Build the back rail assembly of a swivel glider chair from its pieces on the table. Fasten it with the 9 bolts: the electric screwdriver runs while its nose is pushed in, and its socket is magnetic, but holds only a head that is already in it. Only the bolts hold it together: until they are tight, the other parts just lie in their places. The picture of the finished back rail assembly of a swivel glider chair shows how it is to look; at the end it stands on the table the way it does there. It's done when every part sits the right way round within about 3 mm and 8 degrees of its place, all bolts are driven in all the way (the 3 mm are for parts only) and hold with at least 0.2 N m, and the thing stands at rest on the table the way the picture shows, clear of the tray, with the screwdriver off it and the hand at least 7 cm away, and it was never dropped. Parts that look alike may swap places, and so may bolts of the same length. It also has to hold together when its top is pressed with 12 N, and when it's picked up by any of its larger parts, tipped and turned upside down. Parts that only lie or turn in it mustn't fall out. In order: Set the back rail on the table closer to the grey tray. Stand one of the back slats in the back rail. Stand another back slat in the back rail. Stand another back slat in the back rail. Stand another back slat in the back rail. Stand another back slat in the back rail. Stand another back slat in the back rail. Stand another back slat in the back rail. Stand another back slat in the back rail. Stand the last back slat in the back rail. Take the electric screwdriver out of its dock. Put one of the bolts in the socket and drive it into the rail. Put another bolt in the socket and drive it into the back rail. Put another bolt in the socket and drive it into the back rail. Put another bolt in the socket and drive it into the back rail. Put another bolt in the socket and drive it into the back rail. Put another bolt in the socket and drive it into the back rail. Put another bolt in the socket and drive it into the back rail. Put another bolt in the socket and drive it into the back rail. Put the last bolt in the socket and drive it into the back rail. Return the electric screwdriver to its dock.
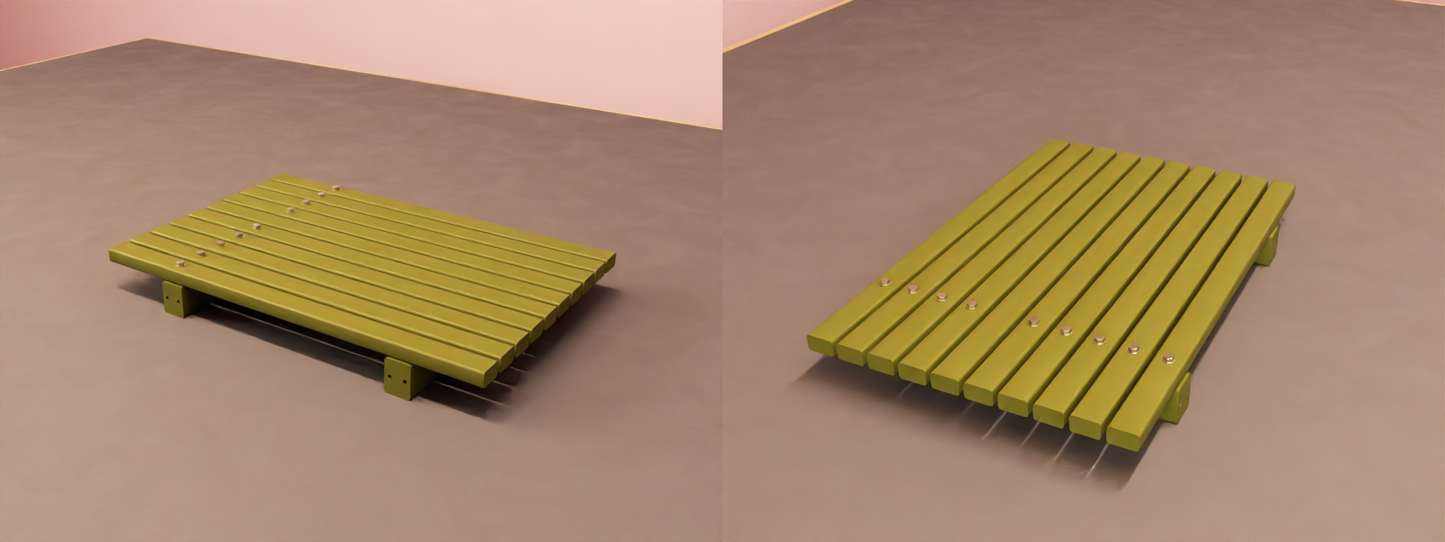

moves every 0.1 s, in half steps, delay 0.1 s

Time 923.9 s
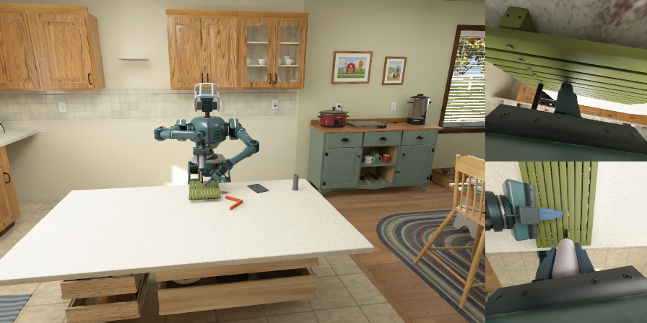C516 R431651761500600499405500469033e358599779 L437683748426567500500500400000e524627804

hold
Re501544497
hold
R500510500
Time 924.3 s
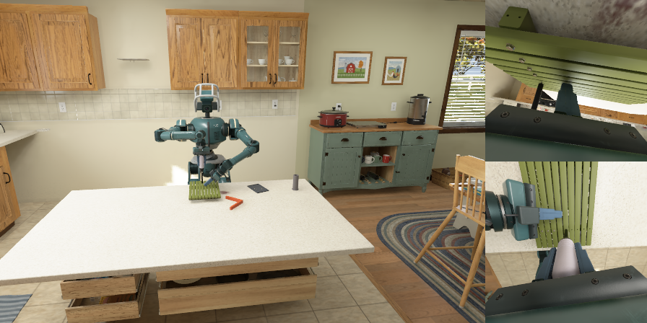C516 R431652761500600499405499469033e358604779 L437684748426567500501501400000e524628803

hold
hold
hold
R500508500
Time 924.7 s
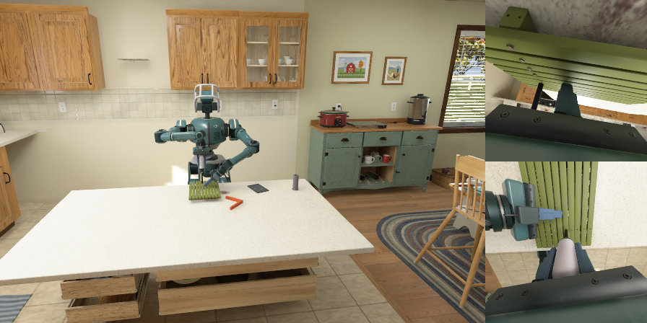C516 R431651761500600499405499469033e358604779 L437683748426567500500500400000e524628803

R500510500
hold
hold
hold
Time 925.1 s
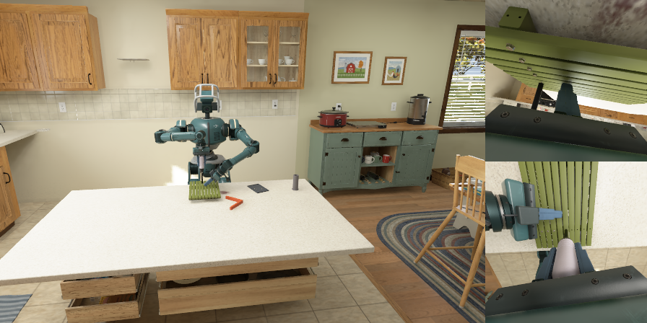C516 R431652761500600499405499469033e358604779 L437683748426567500500500400000e524628803

hold
hold
R500510500
hold
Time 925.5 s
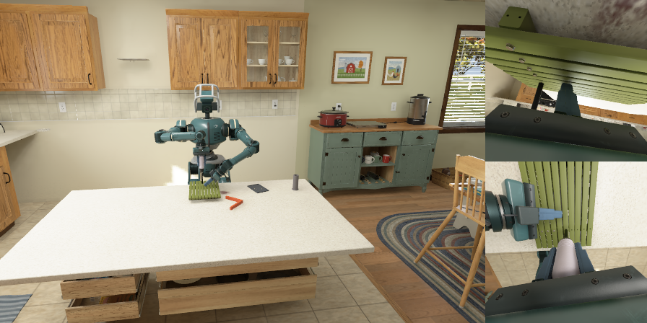C516 R431652761500600499405499469033e358604779 L437683748426567500500500400000e524628803

hold
hold
hold
hold
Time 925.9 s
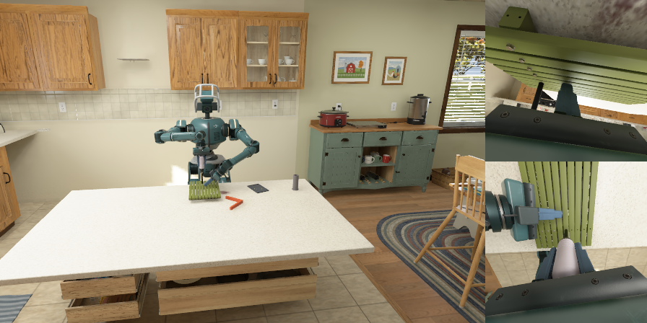C516 R431652761500600499405500469033e358604779 L437683748426567500500500400000e524628803

hold
R500510500
hold
hold
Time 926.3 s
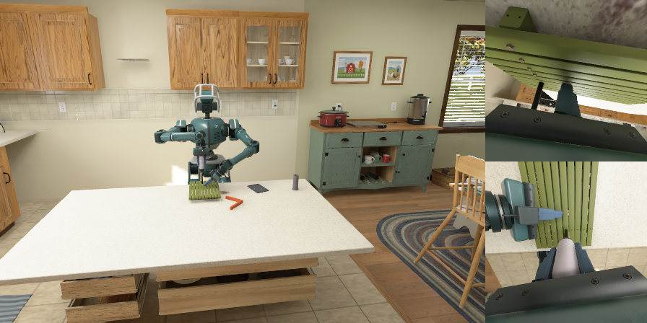C516 R431652761500600499405500469033e358604779 L437683748426567500500500400000e524628803

hold
hold
hold
R500510500
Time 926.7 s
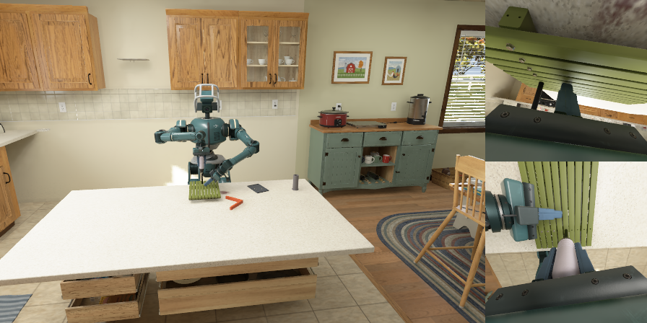C516 R431652761500600499405500469033e358604779 L437683748426567500500500400000e524628803

hold
hold
hold
hold
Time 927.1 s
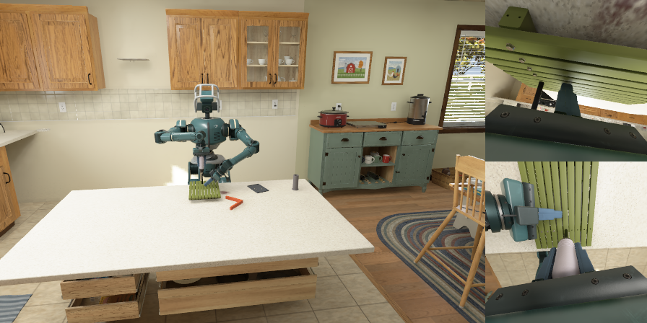C516 R431652761500600499405499468033e358604779 L437683748426567500500500400000e524628803

hold
R500510500
hold
hold
hold
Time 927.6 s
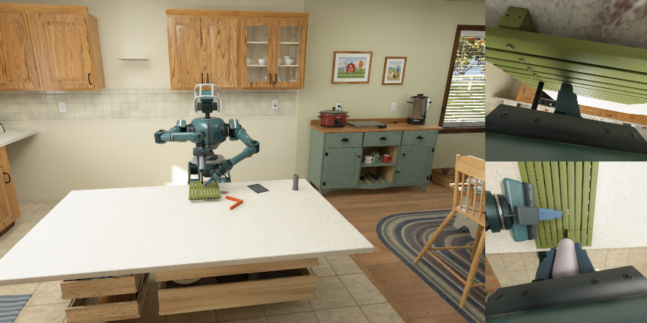C516 R431653761500600499405500469033e358604779 L437683748426567500500500400000e524628803

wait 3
Re504544498
Le500500500
Re500522500
hold
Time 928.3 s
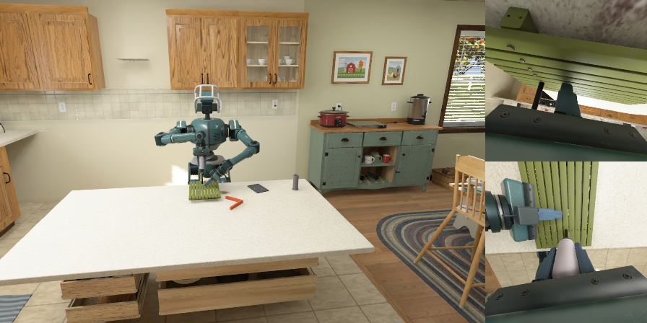C516 R431652761500600499405500469033e359608778 L437683748426567500500500400000e524628803

hold
hold
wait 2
R500508500
R501502502 L499502498
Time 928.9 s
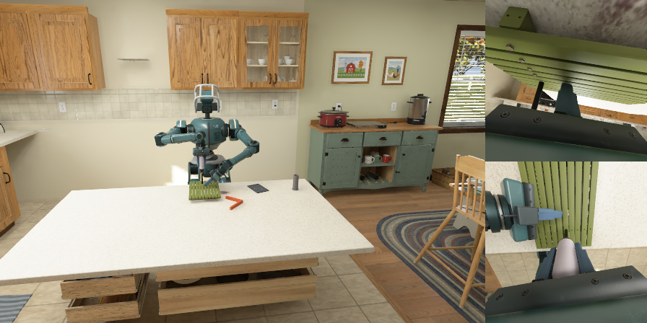C516 R431652761500600499405500469033e359609778 L437684748426567500500500400000e524628803

R501494502
R502490504 L497502499
R502486504
R501480502
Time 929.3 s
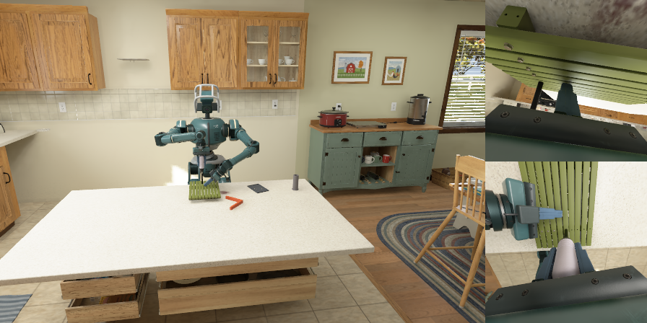C516 R431651761500600499405499469033e359608778 L437684747426567500500501400000e524628803

R501478502 L501500502
R500488500 L500486500
L505470498497502499514
L529460496490510493511
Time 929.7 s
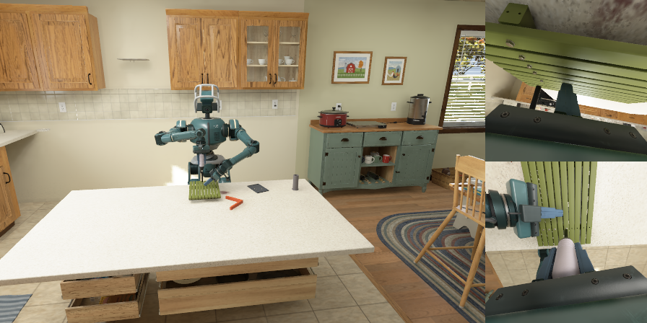C516 R431648761500600500405500469033e359607778 L437680747426568500499499400006e525627803

R503498501 L560464497480518485500
R510488502 L591478502472528478500
R518472505 L610496509470536474500
R533448509e530450497 L617506506470540472500
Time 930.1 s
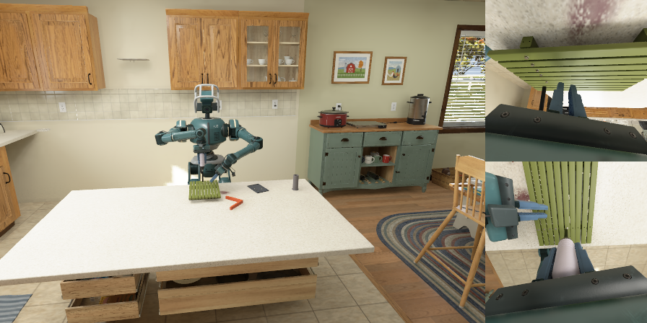C516 R433646762500600500405500469033e361606778 L454676748436577500480484403011e533620807

R548428513e545432497 L620508502470542472500
R555416514e554420504 L618506503474544472500
R557416514e557426509 L615506507476544471500
R550424512e552430513 L616510508478546471500
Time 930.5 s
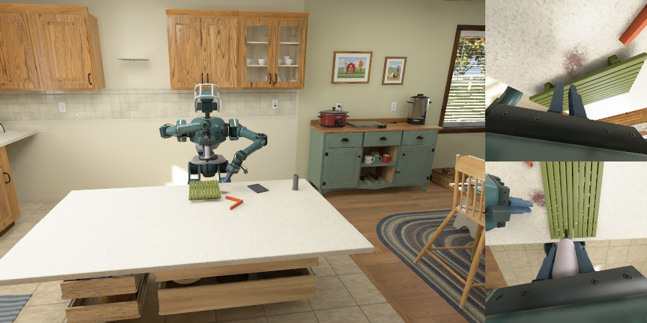C516 R444630764500600500405499469033e372591779 L479677749453589500447473420011e542616813

R543434511e544440515 L619508509479546472500
R529454506 L620510507482548471500
R518472505 L618510503485548472500
R508484503 L618506499487550471500e516482517
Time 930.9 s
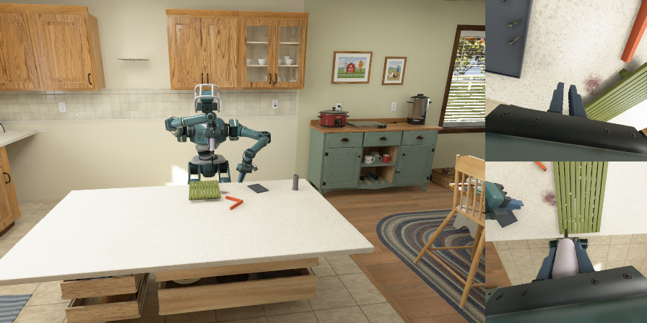C516 R451620766500600500405500469033e379582781 L504679750473596501418477448011e547613818

L618504499489550472500
L616504500491550471500
L608508501495546474500
L588516504498538477500
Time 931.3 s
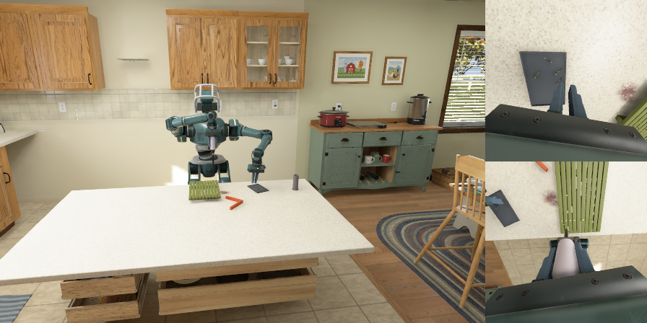C516 R451619766500600499405500469033e379582781 L529680750492600500402492481011e550610821

L566524505499528483500
L535526504500516491500
L512524501
hold
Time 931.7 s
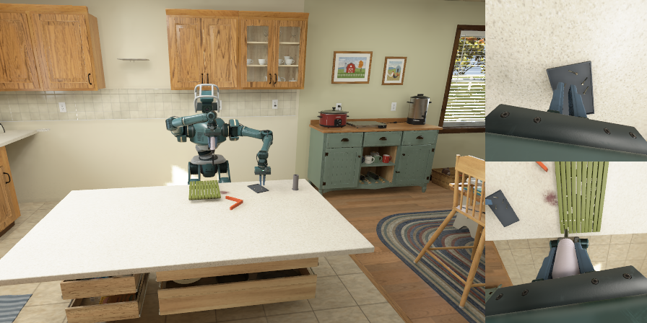C516 R451619766500600499405500469033e379582781 L538686751500600501400500495011e551612822

hold
L498500501
hold
hold
hold
L500500500
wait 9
L500506504
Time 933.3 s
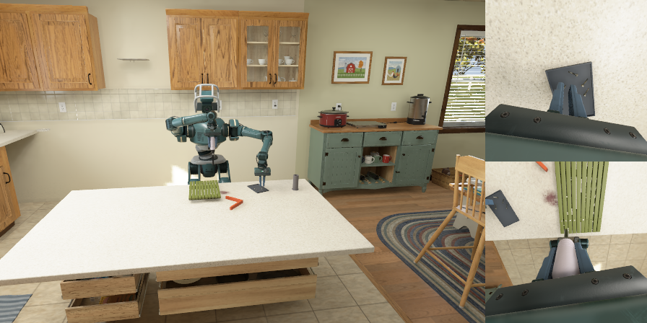C516 R451619766500600499405500469033e379582781 L538686751500600501400500495011e551612822

L499518512
L499526518
L499530516
L501526511498500501500
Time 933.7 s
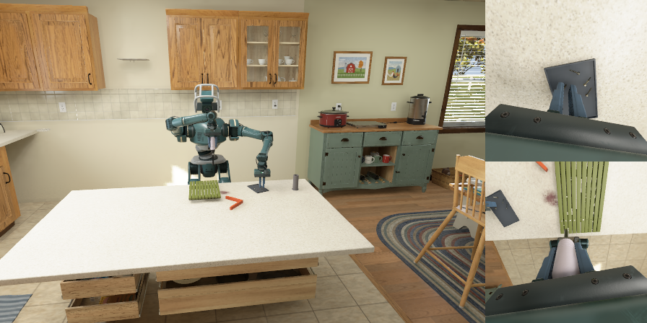C516 R451619766500600499405500469033e379582781 L537691754500600501400500495011e552614823

L501520506
L501510502
hold
hold
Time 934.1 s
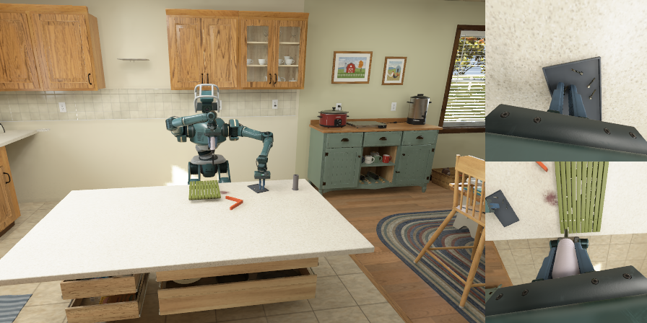C516 R451619766500600499405500469033e379582781 L538694754500600500400500495011e552615824

L500500500500500500489
hold
hold
hold
hold
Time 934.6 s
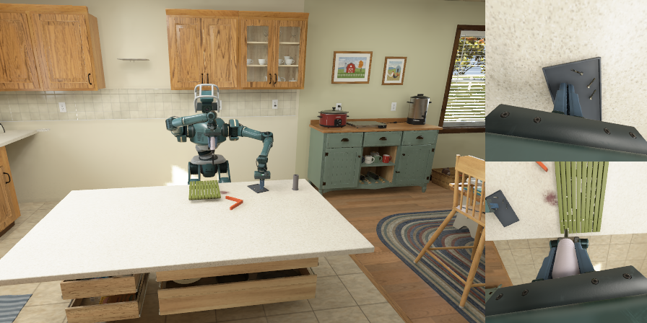C516 R451619766500600499405500469033e379582781 L538694754500600500400500495002e552615824

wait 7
L501488502
L501474502
R500498500 L487464501498492505500
L469462503495480513500
